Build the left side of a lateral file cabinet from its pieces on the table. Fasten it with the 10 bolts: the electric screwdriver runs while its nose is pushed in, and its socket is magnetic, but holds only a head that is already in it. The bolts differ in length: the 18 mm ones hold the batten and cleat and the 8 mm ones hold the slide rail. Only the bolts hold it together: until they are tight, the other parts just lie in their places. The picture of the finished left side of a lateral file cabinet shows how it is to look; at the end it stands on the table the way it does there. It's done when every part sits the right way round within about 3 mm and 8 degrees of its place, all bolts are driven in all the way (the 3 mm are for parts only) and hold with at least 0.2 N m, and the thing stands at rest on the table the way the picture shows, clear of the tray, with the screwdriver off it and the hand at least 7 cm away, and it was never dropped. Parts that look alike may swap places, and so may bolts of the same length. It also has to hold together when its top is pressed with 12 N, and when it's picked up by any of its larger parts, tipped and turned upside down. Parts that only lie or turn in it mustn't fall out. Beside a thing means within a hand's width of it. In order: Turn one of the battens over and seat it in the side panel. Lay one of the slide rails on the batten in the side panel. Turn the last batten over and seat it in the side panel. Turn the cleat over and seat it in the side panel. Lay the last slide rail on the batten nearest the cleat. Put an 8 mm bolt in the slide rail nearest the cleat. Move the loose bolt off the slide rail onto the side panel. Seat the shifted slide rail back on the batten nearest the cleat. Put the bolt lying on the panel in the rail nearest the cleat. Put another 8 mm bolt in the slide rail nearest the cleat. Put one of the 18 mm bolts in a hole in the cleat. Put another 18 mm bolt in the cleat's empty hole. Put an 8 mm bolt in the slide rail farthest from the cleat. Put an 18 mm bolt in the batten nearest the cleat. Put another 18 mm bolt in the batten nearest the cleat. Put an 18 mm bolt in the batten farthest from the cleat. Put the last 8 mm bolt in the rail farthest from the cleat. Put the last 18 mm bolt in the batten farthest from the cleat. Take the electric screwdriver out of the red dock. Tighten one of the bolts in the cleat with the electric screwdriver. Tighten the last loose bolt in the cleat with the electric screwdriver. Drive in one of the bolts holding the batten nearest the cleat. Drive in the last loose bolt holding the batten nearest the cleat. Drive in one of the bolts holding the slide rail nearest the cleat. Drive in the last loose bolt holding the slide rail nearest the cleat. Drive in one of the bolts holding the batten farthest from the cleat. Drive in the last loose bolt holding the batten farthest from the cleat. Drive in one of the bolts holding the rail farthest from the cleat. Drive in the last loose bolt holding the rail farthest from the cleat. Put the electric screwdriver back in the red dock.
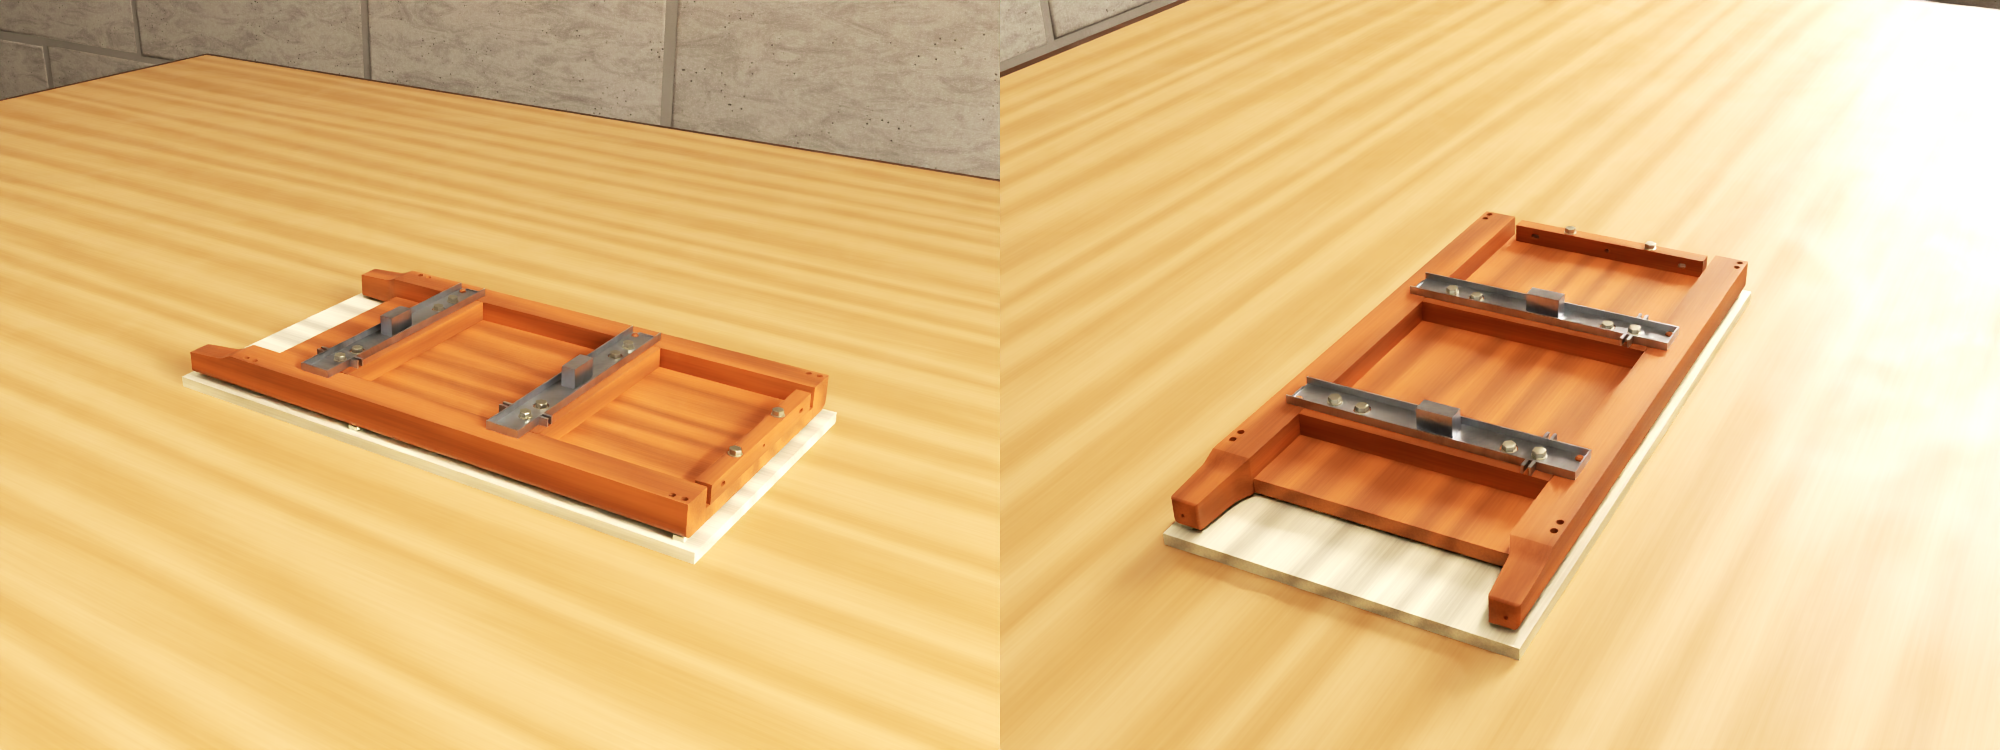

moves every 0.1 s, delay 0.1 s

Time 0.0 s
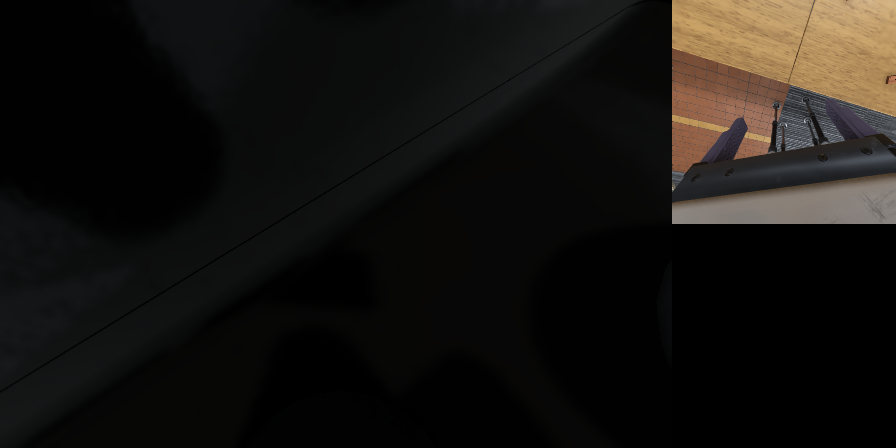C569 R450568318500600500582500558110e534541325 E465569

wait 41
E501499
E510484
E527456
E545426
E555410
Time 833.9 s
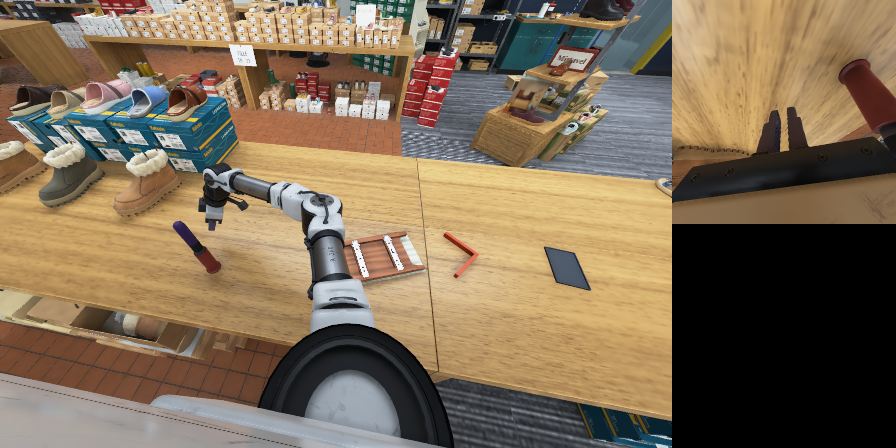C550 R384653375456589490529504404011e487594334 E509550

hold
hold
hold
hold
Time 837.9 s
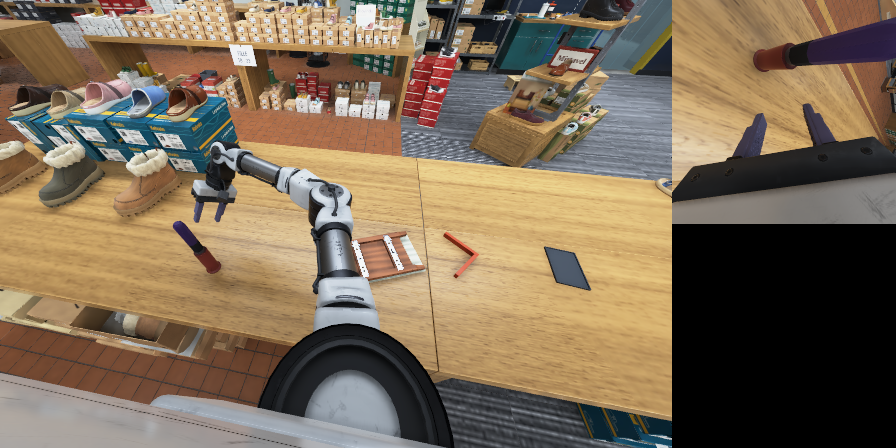C550 R391635366454580463436441451052e492587336 E509550

R507496492478522488500
R506495492478522487500
R506495492478521487500
R506494493478521486500
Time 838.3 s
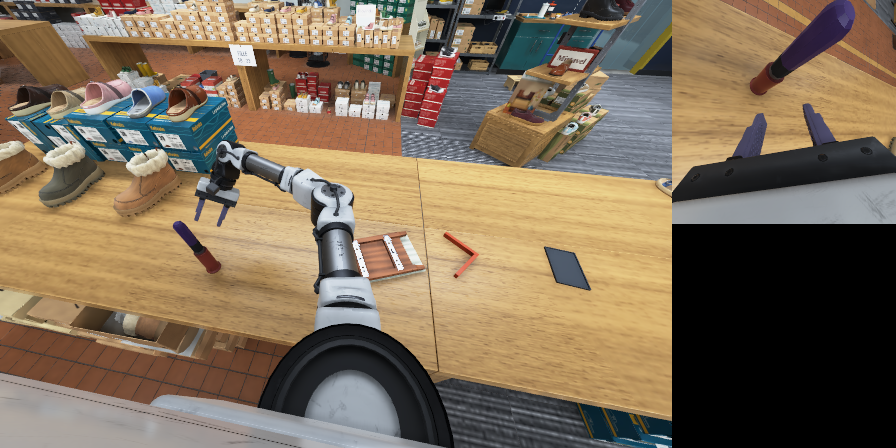C550 R394633363454575453417445494052e493587336 E509550

R507493493478521485500
R507491492478520484500
R507489492478519484500
R506489493479518485500
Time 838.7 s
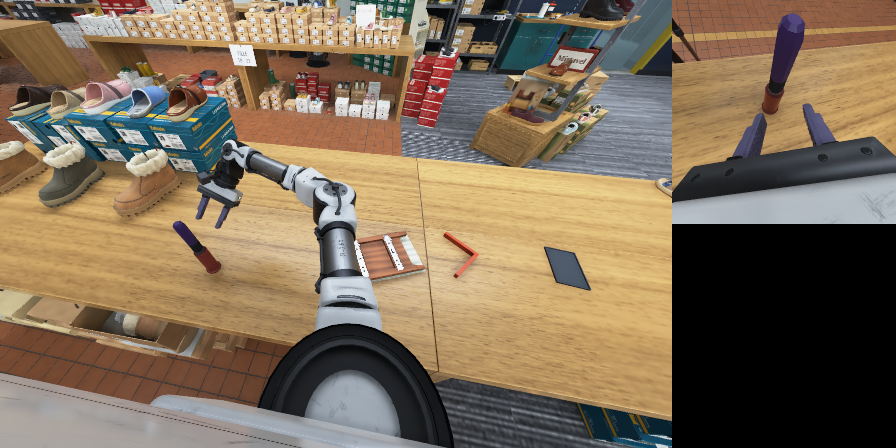C550 R396630360454569444411468533052e494587336 E509550

R505490493481516485500
R504492494484513488500
R503494496489508492500
R502497498494504495500
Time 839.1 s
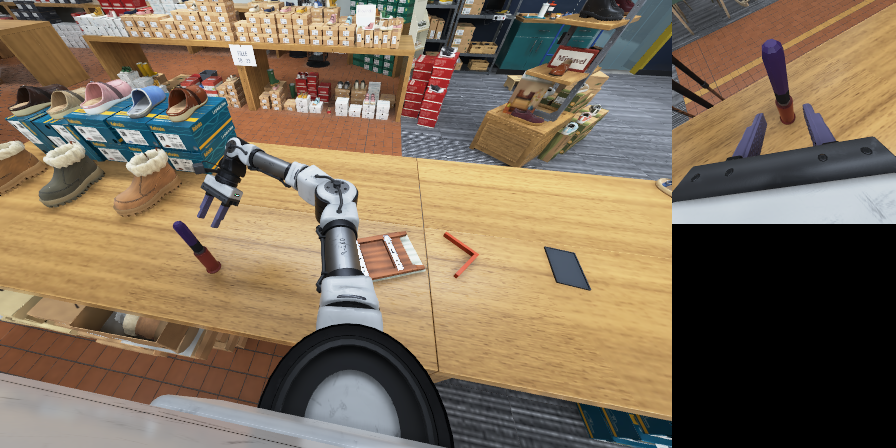C550 R398626358453563438417493555052e495585336 E509550

hold
hold
hold
hold
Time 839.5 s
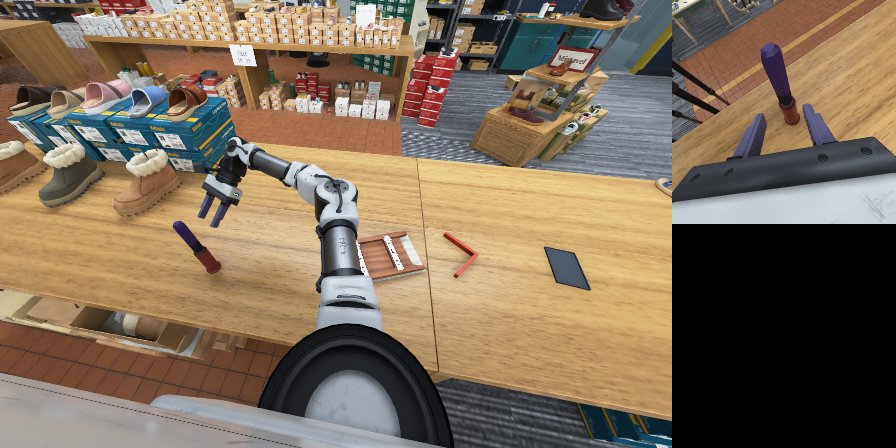C550 R399625357454562436419500559052e495585336 E509550

hold
hold
hold
hold
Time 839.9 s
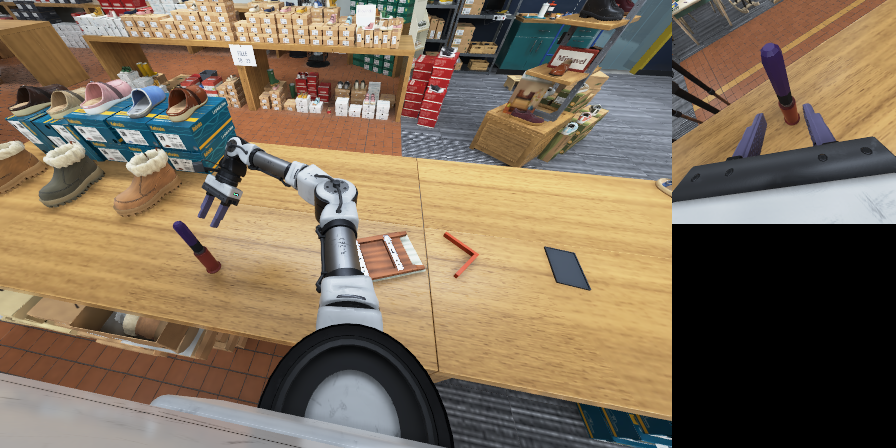C550 R399625357454562436419500558052e495585336 E509550

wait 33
R499502498
R497504495
R494508490
R489514486
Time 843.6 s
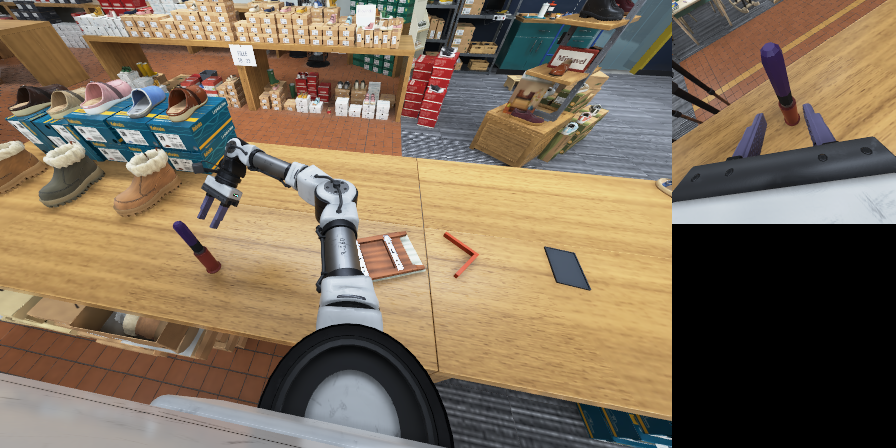C550 R398626356454562436419500558052e495585336 E509550

R486519482
R483521479
R483521478
R484520479
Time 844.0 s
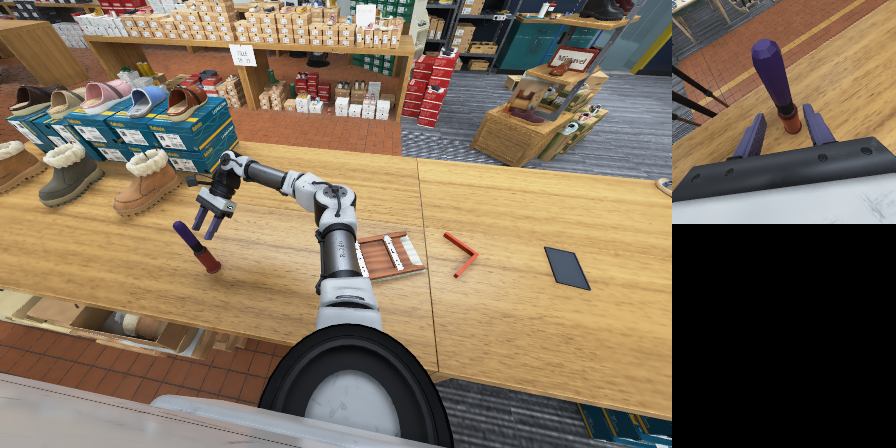C550 R394632350454562436419500558052e494589336 E509550

R487517483
R491512488
R495507493
R498503497
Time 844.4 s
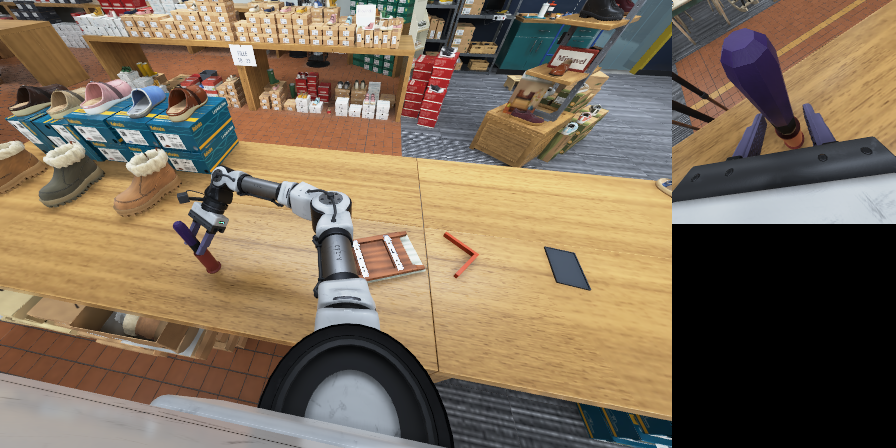C550 R387640342454562436419500558052e493593335 E509550

hold
hold
R500500500500501500460
R500500500500501500460
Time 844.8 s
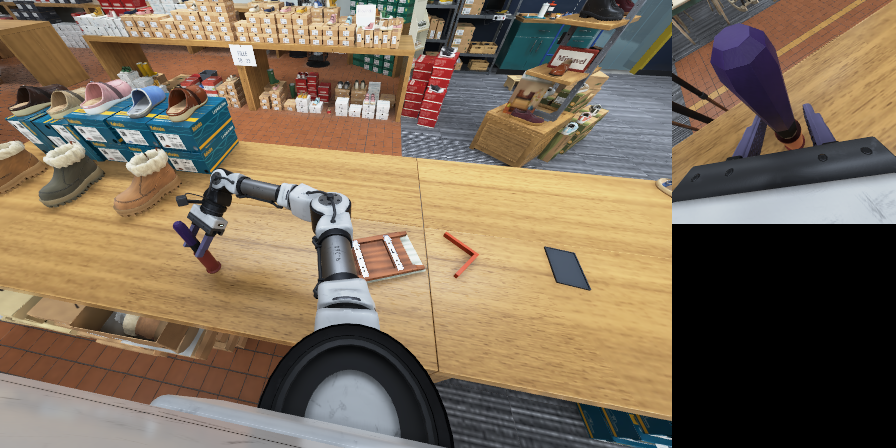C550 R387641341454562436419500558052e492593335 E509550

R501500500500500500460
hold
hold
R500500500500500500463
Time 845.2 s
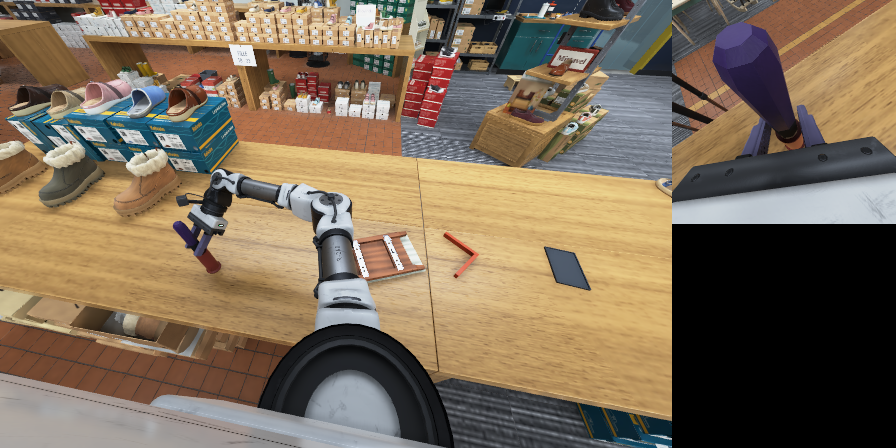C550 R387641341454562437419500559030e493593335 E509550

R500500500
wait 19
R500497500
R500491500
R500481500
R500469500
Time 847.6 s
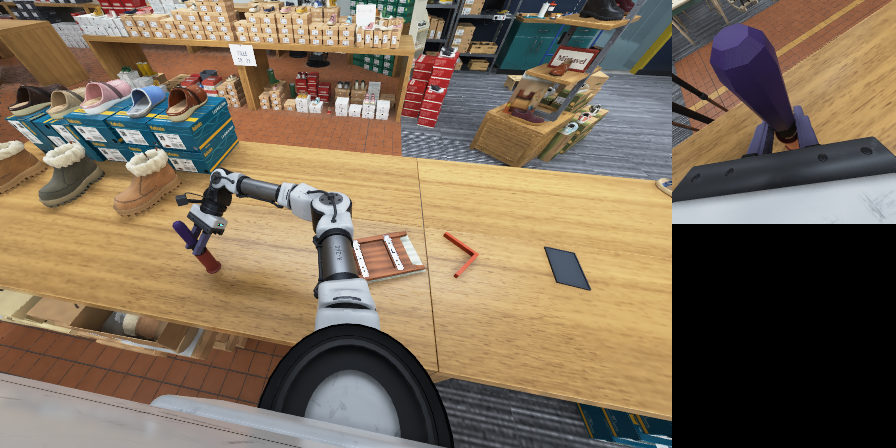C550 R387640341454562437419500559028e493593335 E509550

R500461500
R500456500
R501455499
R503456500
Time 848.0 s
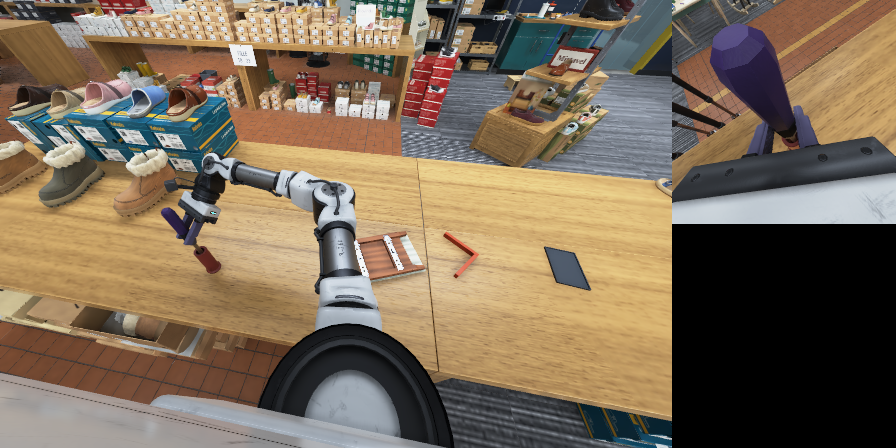C550 R387628341454562437419500559028e494585336 E509550

R511463501
R522472502
R535484502500500500500
R545494502
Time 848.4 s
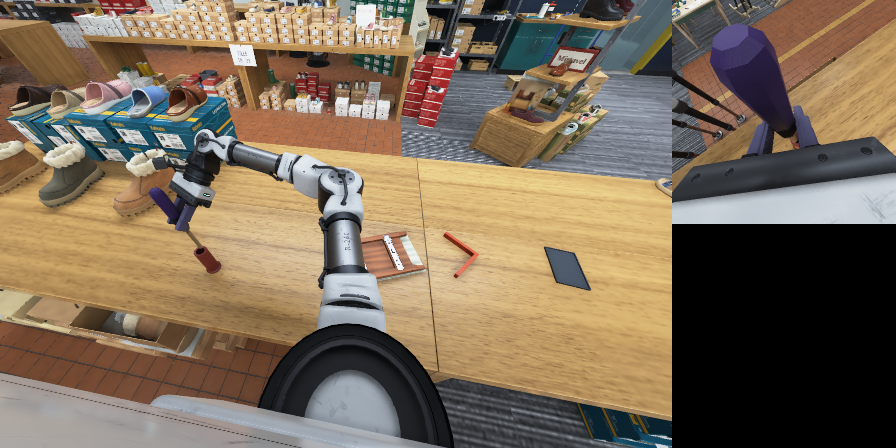C550 R391610341454562437419500559028e499578337 E509550

R551503502
R554508502
R556510503
R556510503501499499500
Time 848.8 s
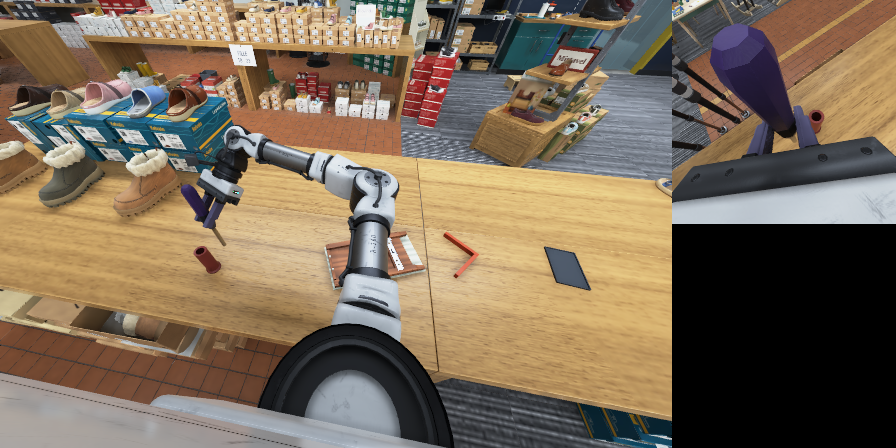C550 R408610342453562437419499559028e517578335 E509550

R555510504
R553511503e539510483
R554512503499500500500
R554512503
